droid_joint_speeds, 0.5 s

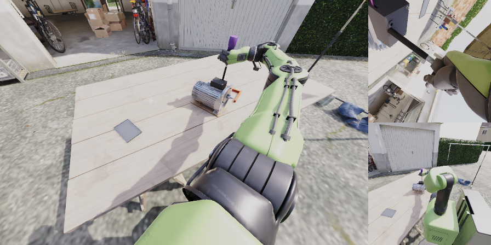R joints -8 90 31 81 -6, 428 -717 299, 96 -25 -8, 24 96 -12, 0, tips 27 63 118, 17 51 120, 6 38 70, -9 34 64. Torso joints 578. Base. Head -48 50. Camera 101 -57 569, 43 -48 -76, -74 -67 0

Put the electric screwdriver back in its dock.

[0.00, -0.01, -0.01, 0.01, -0.01, 1.00, 0.000, 0.000, 0.000, 0.000, 0.000, 0.000, 0.000, 0.000, 0.000, 0.000, 0.000, 0.000, 0.009, 0.000, 0.000, 0.000, 0.00, 0.00]
